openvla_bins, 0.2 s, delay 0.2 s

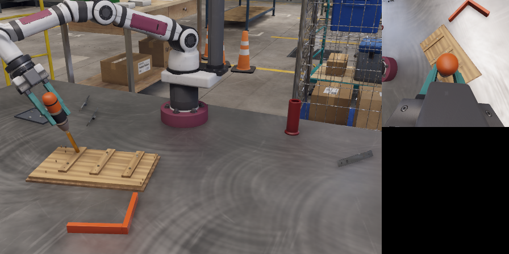R -349 -29 1041, 55 80 24, -68 59 -44, 34. Camera 1318, -1 -91 -41

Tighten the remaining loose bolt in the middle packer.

130 122 126 128 128 128 0
